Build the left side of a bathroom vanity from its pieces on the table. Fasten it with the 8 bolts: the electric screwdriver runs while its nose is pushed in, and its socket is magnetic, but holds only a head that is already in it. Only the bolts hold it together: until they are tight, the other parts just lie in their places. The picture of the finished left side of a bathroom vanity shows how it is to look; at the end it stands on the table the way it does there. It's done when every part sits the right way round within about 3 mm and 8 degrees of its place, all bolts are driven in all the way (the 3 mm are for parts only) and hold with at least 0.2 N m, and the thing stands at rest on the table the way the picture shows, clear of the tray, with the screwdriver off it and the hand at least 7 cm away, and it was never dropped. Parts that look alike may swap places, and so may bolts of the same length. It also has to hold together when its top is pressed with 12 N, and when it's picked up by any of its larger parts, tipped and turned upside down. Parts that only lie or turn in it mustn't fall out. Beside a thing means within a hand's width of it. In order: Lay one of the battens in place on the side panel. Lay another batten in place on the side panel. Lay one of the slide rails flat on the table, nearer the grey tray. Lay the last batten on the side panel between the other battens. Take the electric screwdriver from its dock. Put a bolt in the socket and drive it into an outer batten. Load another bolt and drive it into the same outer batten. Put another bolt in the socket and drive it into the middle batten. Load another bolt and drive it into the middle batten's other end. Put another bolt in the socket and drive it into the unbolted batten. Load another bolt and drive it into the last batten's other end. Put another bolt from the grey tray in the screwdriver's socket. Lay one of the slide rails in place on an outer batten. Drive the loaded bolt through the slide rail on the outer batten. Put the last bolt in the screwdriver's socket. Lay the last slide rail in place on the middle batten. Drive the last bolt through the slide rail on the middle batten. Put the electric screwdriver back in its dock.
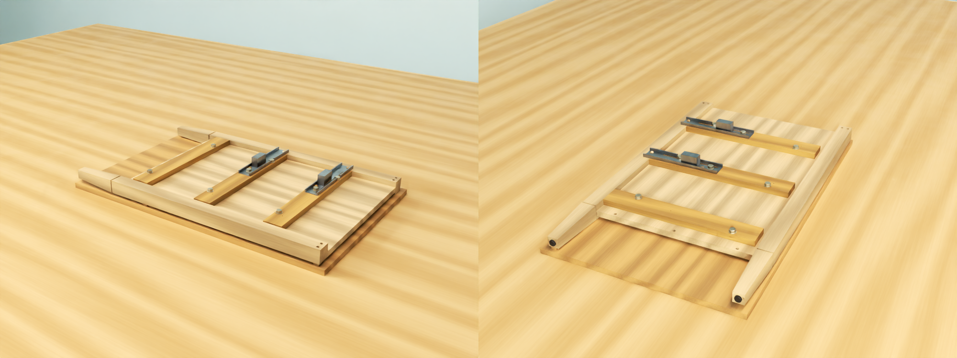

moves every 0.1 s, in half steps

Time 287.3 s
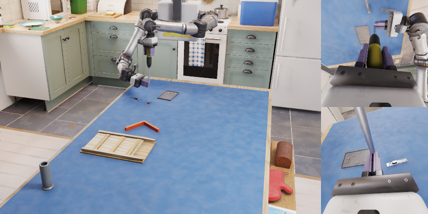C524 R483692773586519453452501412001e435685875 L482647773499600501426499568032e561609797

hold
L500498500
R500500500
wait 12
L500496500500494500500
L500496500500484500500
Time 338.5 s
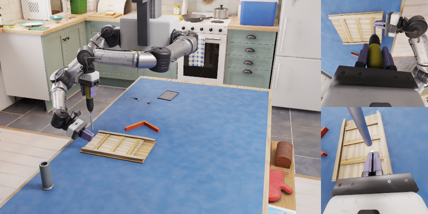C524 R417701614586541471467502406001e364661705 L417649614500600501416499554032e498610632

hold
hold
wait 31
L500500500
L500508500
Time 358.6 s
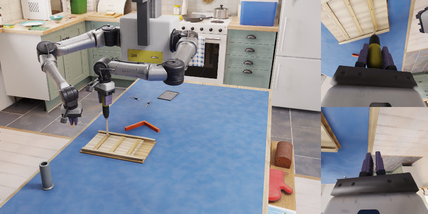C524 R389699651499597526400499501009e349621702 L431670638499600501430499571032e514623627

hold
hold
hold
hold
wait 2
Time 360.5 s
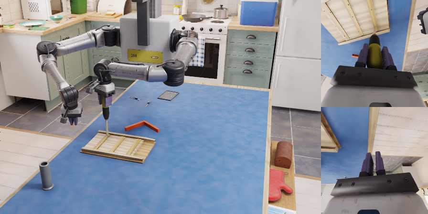C524 R389699651499597526400499501009e349621702 L431671638499600501430499571032e514624627

hold
R500500500
hold
hold
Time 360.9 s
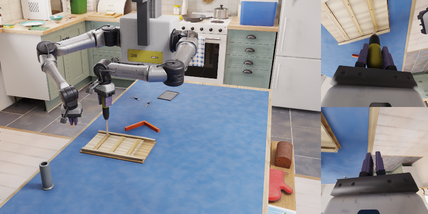C524 R389699651499597526400499501009e349621702 L431671638499600501430499571032e514624627

L501508502
hold
hold
hold
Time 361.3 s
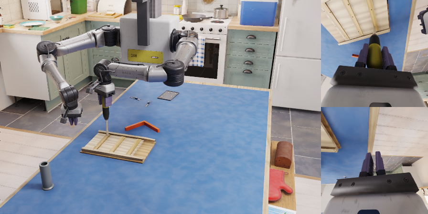C524 R389699651499597526400499501009e349621702 L431671638499600501430499571032e514625627

hold
L500508500
hold
hold
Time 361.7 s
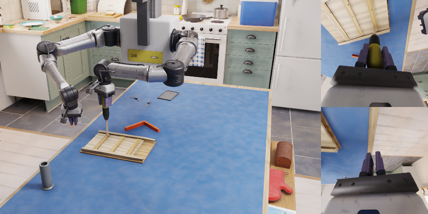C524 R389699651499597526400499501009e349621702 L431672638499600501430499571032e514625627

hold
hold
L501508502
hold
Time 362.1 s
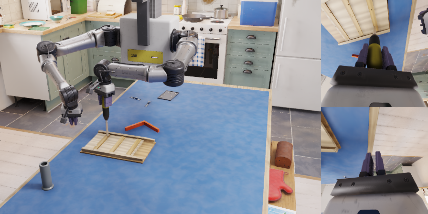C524 R389699651499597526400499501009e349621702 L431672638499600501430499571032e514625627

hold
hold
hold
hold
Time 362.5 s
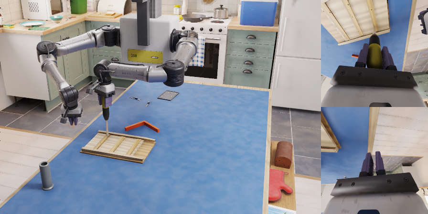C524 R389699651499597526400499501009e349621702 L431672638499600501430499571032e514625627

hold
L500508500
hold
hold
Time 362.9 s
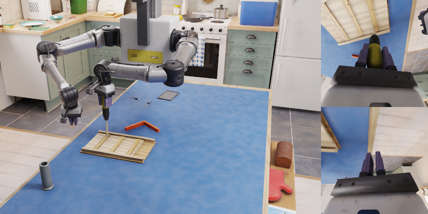C524 R389699651499597526400499501009e349621702 L431672638499600501430499571032e514625627

hold
hold
L501508502
hold
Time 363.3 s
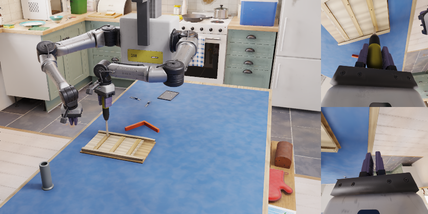C524 R389699651499597526400499501009e349621702 L431672638499600501430499571032e514625627

hold
L500508500
hold
hold
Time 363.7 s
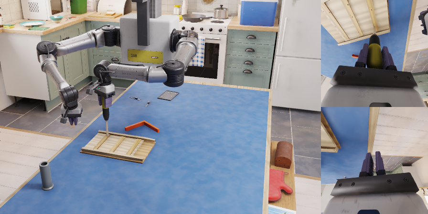C524 R389699651499597526400499501009e349621702 L431672638499600501430499571032e514625627

hold
L501508502
hold
hold
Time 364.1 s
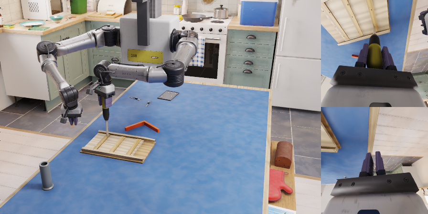C524 R389699651499597526400499501009e349621702 L431673638499600501429499571032e514625627

hold
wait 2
L500508500
hold
hold
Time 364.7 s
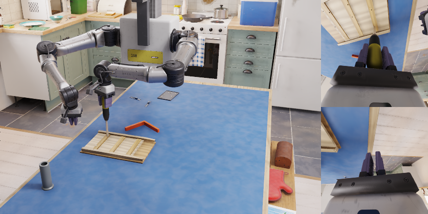C524 R389699651499597526400499501009e349621702 L431673638499600501430499571032e514625627

hold
hold
hold
hold
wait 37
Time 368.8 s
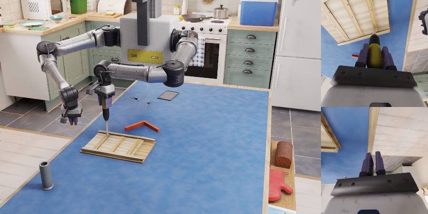C524 R389699651499597526400499501009e349621702 L431673638499600501430499571032e514625627

hold
hold
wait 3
L503508503499500503500
L515504504497500508500
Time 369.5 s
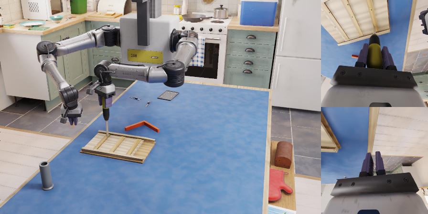C524 R388699651499597526400499501009e349621702 L431673638498600500430498571032e514625627

L529502507496500517500
L545506509494500527500
L553510512494500531500
L555512511492500532500
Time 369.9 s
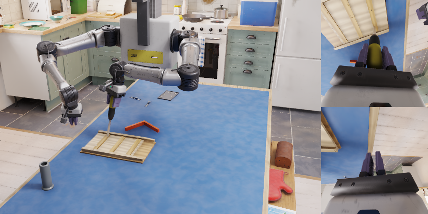C524 R389699651499597526400499501009e349621702 L439672640479598496431488572032e530629625

R503500501 L552514510494500531500e597526504
R515500500 L543514510496500526500
R532500499 L532512508494500518500
R554500499 L518502506499500507500
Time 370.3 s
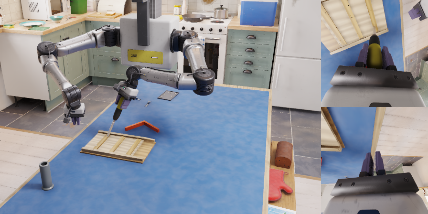C524 R393699651499597526400499501009e350621700 L448674642457590491435477573032e548635627

R575502496 L509494501
R589502494 L509482501
R595502494 L519472498
R597500493 L540466487500500496500
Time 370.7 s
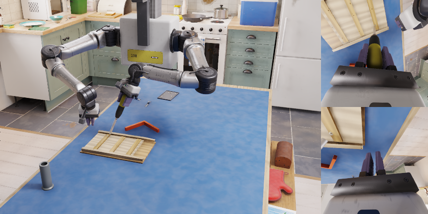C524 R410700650499597526400499501009e358624691 L450671642458591492435477572032e551633626

R599500492 L561466470502500488500
R600500494 L576468459504500483500
R599500497 L583470451503500481500
R598500495 L587472450503500481500e564458512
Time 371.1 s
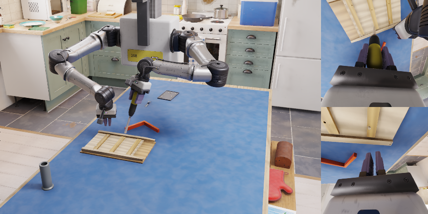C524 R432699649499597526400499501009e370627681 L466665634469595493433483572032e563626627

R600500494e567508454 L586474448505500481500
R598500495 L586474448505500481500
R592500495 L589474449505498481500
R581500496 L587478450503500481500
